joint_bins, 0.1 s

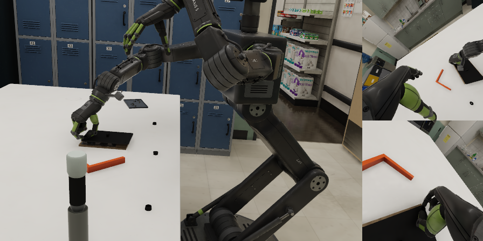R joints 79 8 -96 62 62 -46 37, 613 50 22, -1 0 -100, 87 50 0, 5, tips 18 33 106, 18 61 107, 7 45 63, -11 43 56, -22 42 51. L joints 92 49 -43 117 77 -116 55, 423 231 369, 0 0 -100, -100 0 0, 96, tips 15 12 123, 21 -106 124, 4 -106 125, -13 -107 122, -28 -104 102. Torso joints 348. Base. Camera 553 1269 507, -22 -92 -31, -98 21 7

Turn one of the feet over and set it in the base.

127 128 128 127 128 129 128 0 128 128 128 128 128 128 128 128 128 128 128 128 128 128 128 128 128 128 128 128 128 128 255 128 128 128 128 128 128 128 128 128 128 128 128 128 128 128 128 128 128 128
